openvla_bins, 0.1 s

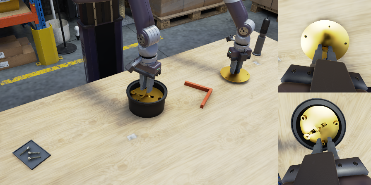R 29 -19 1056, -1 78 62, 81 37 -45, 19. L 470 -109 1319, 0 79 62, -98 12 -14, 17. Base. Camera 1517, 0 -79 -62

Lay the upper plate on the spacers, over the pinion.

128 128 128 128 128 128 50 128 121 123 128 128 128 0 128 128 128
